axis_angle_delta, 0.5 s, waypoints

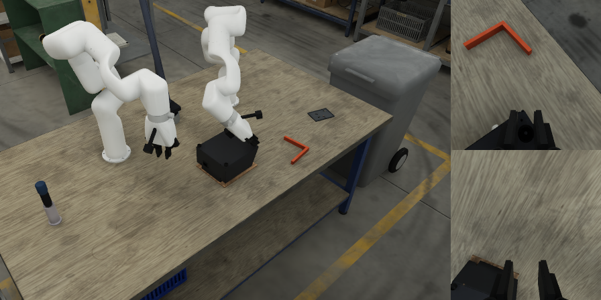R 442 -310 259, 0 0 -100, -87 -50 0, 26. L 512 70 156, 34 55 -77, 86 -52 0, 16. Camera 1377 -847 1172, -57 50 -65, 66 75 1

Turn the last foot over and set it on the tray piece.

right position: 0.0 0.0 0.0; rotation: -0.02 1.00 -0.05 0.1
left position: 0.2 1.0 -0.8; rotation: -0.60 -0.28 0.75 0.1; gripper: 1.1
